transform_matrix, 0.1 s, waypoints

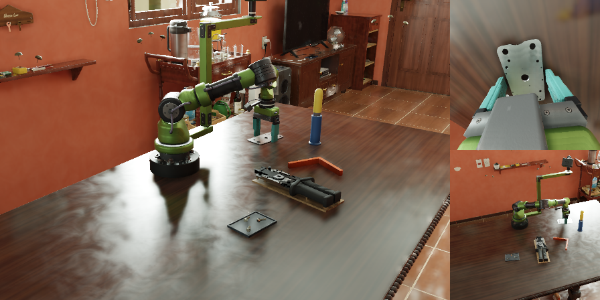R 99 438 14, 0 1 -100, 98 -20 0, 84. Camera 1021 -1156 658, -54 76 -36, 82 58 1
matrix: 0.199 0.980 0.005 0.099 0.980 -0.199 0.006 0.438 0.006 0.004 -1.000 0.014; gripper: 0.084

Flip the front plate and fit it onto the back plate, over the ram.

matrix: 0.198 0.980 0.004 0.100 0.980 -0.198 0.002 0.438 0.003 0.004 -1.000 0.015; gripper: 0.065
